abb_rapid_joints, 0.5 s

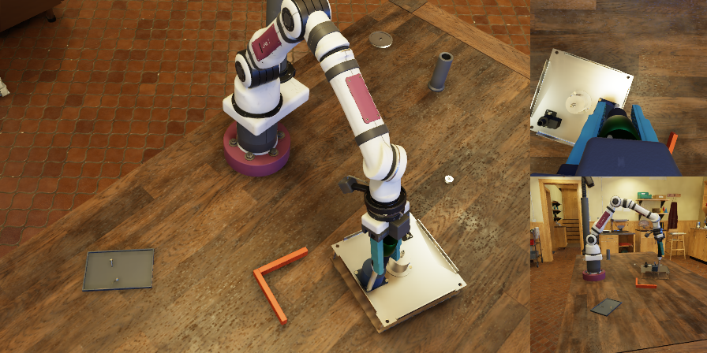R joints 16 29 90 -9 55 -30, 475 -124 954, 26 -1 -97, -7 -100 -1, 34. Camera 673 -657 1880, -42 44 -79, 70 71 2
MoveAbsJ [16.4,28.9,90.0,-9.4,54.6,-30.0], vmax, fine, tool0;
g_MoveTo 34.0;

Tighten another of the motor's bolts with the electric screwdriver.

MoveAbsJ [16.3,29.2,91.2,-9.4,52.4,-29.1], vmax, fine, tool0;
g_MoveTo 24.1;
